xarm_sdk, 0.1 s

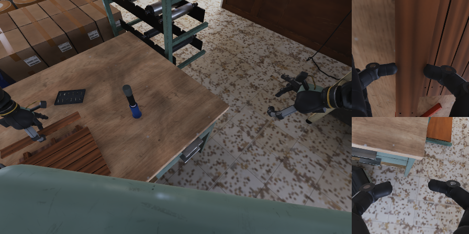R 503 -290 243, 41 51 -76, 88 -45 17, 47, tips 0 -34 129, 23 102 129, 0 32 131, -23 102 129. L 323 599 100, -10 -10 -99, -71 -69 14, 34, tips 0 27 130, 23 -89 140, 0 -25 130, -23 -84 143. Base. Camera 120 10 695, 51 7 -86, 14 -99 0
right.set_servo_cartesian([502.5, -289.9, 242.6, 167.5, -39.1, 70.6])
right.set_gripper_position(320)
right.move_thumb(0.0, -33.7, 129.4)
right.move_index(23.0, 102.2, 129.1)
right.move_middle(0.0, 31.5, 130.7)
right.move_ring(-23.0, 102.2, 129.1)
left.set_servo_cartesian([322.8, 598.7, 99.6, 172.1, 0.0, -45.8])
left.set_gripper_position(232)
left.move_thumb(0.0, 27.0, 129.5)
left.move_index(23.0, -88.8, 140.2)
left.move_middle(0.0, -25.1, 130.1)
left.move_ring(-23.0, -84.0, 143.1)
base.move(0.0, 0.0, 0.0)

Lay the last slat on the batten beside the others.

right.set_servo_cartesian([502.6, -289.6, 242.7, 167.5, -39.1, 70.7])
right.set_gripper_position(323)
right.move_thumb(0.0, -33.7, 129.3)
right.move_index(23.0, 102.9, 128.5)
right.move_middle(0.0, 30.8, 130.6)
left.set_servo_cartesian([318.7, 600.3, 74.4, 172.4, 0.1, -45.5])
left.set_gripper_position(132)
left.move_thumb(0.0, 10.3, 119.8)
left.move_index(23.0, -88.6, 140.5)
left.move_middle(0.0, -1.7, 118.7)
left.move_ring(-23.0, -89.3, 139.9)
base.move(0.1, -0.2, 0.0)
